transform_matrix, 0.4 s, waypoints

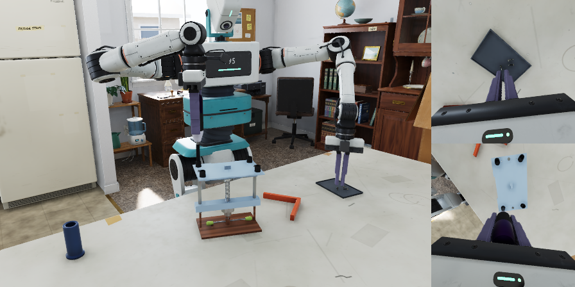R 441 -276 307, 1 0 -100, 85 -52 1, 37. L 490 273 39, 7 -10 -99, 71 70 -2, 8. Base. Camera 1287 -646 542, -85 43 -29, 46 89 -2
right matrix: 0.520 0.854 0.005 0.441 0.854 -0.520 -0.002 -0.276 0.001 0.006 -1.000 0.307; gripper: 0.037
left matrix: -0.700 0.711 0.070 0.490 0.704 0.703 -0.099 0.273 -0.120 -0.021 -0.993 0.039; gripper: 0.008
base: 0.000 0.000 0.000

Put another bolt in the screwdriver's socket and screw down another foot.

right matrix: 0.519 0.855 0.003 0.441 0.855 -0.519 0.000 -0.276 0.002 0.003 -1.000 0.301; gripper: 0.027
left matrix: -0.658 0.752 0.051 0.490 0.748 0.660 -0.075 0.271 -0.090 -0.011 -0.996 0.036; gripper: 0.011
